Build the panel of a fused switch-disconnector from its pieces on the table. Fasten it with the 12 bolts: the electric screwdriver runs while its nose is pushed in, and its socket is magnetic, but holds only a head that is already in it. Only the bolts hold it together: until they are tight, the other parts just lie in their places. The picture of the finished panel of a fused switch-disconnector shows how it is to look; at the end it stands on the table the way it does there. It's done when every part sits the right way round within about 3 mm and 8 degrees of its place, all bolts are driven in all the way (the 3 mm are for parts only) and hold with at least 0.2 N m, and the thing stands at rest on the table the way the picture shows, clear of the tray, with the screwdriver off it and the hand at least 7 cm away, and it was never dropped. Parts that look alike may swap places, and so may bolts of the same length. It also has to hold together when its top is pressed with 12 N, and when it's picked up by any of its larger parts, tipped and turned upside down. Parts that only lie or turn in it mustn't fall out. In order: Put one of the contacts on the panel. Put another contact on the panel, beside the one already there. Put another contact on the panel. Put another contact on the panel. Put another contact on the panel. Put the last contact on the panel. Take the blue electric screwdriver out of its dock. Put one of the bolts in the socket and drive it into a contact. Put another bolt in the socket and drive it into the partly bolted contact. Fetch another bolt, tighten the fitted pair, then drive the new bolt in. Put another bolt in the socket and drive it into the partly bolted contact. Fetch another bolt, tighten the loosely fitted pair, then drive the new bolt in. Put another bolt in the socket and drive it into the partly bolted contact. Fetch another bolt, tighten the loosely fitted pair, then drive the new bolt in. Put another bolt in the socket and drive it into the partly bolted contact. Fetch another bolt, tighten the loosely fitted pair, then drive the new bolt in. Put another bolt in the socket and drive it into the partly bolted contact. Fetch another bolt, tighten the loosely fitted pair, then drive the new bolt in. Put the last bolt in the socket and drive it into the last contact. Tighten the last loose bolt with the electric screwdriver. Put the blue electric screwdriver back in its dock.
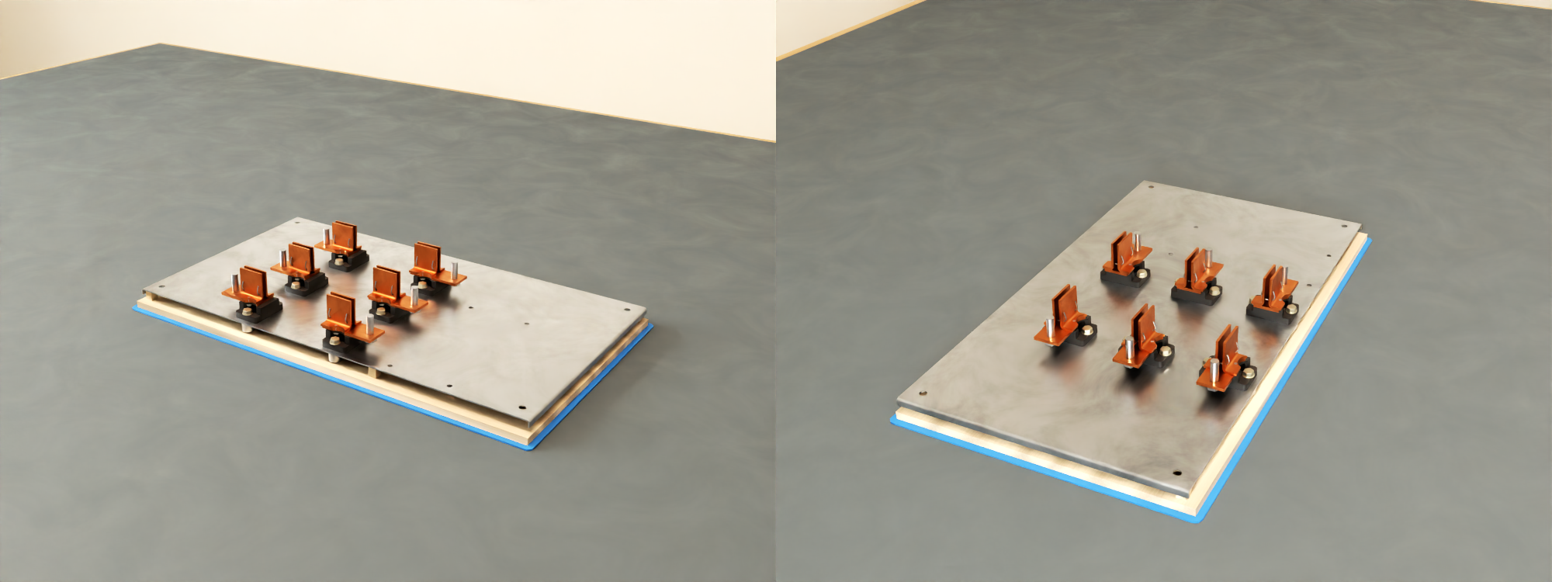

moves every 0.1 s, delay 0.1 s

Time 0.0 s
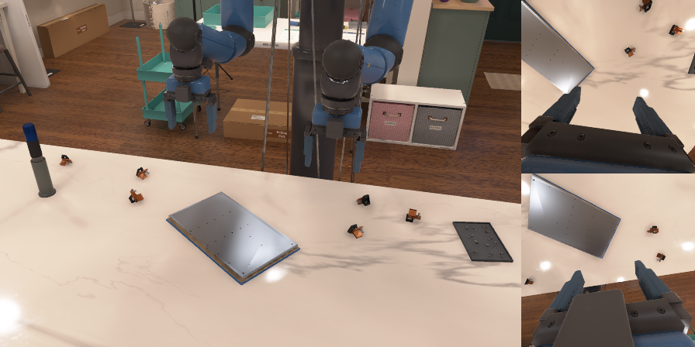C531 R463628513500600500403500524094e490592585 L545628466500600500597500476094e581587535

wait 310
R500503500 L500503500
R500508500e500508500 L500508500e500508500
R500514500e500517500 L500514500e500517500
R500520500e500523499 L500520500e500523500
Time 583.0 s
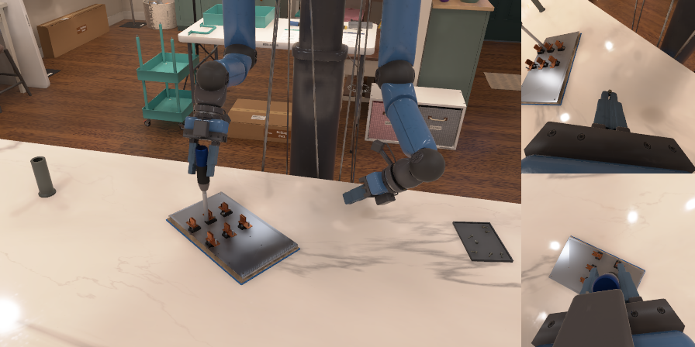C531 R470646486488586451403500524035e491607593 L558669496435564540571534561003e595606547

L444493508520476505500
R499502500 L444493508520476505500
L449494508518478504500
L456495505516480504500
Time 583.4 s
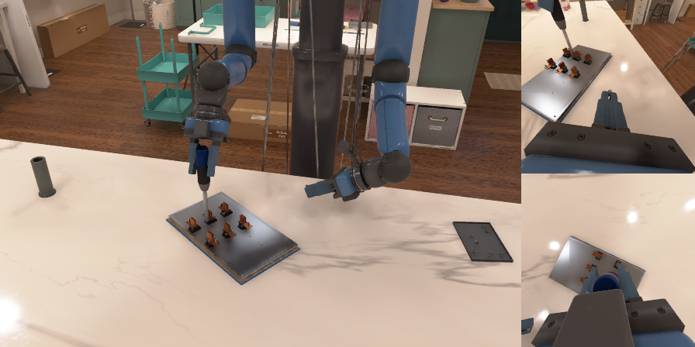C531 R471646486487586451403499524035e491607593 L536666499420550533547517587003e593607553

L467497503512484503500
R500501500 L478498502508489502500
L489499501505494502500
hold
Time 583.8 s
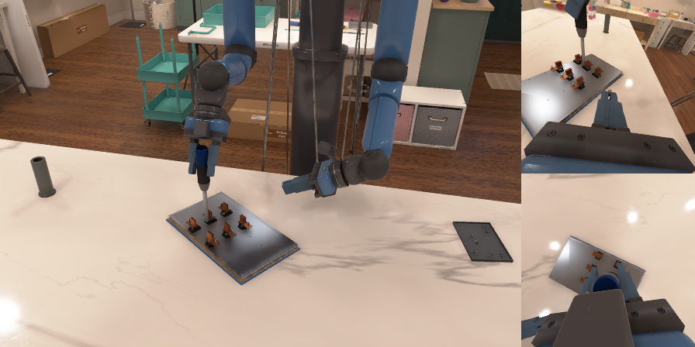C531 R471646486488586450403500524035e491607593 L521665501412542522524501597003e594607558

L499500499
hold
hold
hold
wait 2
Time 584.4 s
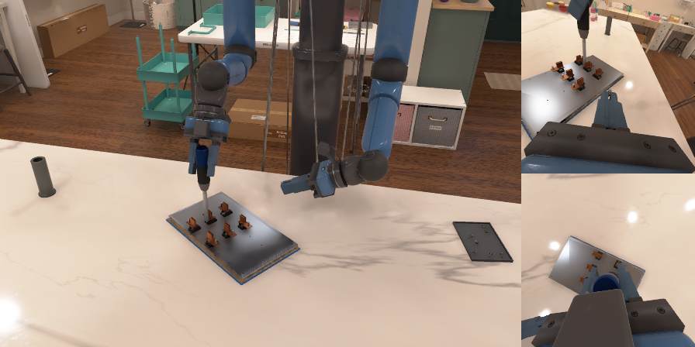C531 R471646486488586450403500524035e491607593 L520665501411541521524500597003e594607558

hold
hold
hold
hold
hold
hold
hold
hold
R500502500
R500503500
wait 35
R500504500
R500505501
R500506501
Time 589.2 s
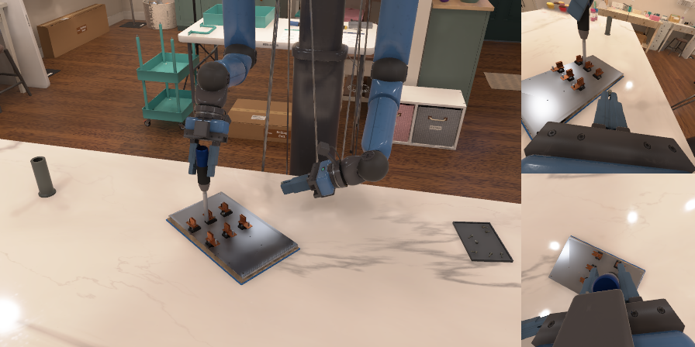C531 R471646486487586450403500524035e491607593 L520665501411541521524500597003e594607558

R499507501
R499508501
R499509501
hold
